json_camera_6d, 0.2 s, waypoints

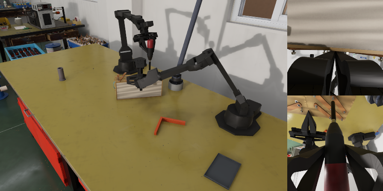R 39 -266 1218, 32 92 -22, 90 -22 37, 36. L -27 -105 1231, -8 -21 98, -100 5 -7, 0. Camera 664, 1 -86 -50
{"right": {"position": [0.039, -0.266, 1.218], "rotation": [-0.295, 0.319, 0.900, 0.901, -0.221, 0.374], "gripper": 0.036}, "left": {"position": [-0.027, -0.105, 1.231], "rotation": [0.032, 0.977, 0.210, -0.996, 0.048, -0.073], "gripper": 0.000}}

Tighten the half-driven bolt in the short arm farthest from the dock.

{"right": {"position": [0.039, -0.264, 1.219], "rotation": [-0.295, 0.319, 0.900, 0.901, -0.221, 0.374], "gripper": 0.026}, "left": {"position": [-0.027, -0.105, 1.231], "rotation": [0.031, 0.977, 0.209, -0.996, 0.048, -0.074], "gripper": 0.000}}
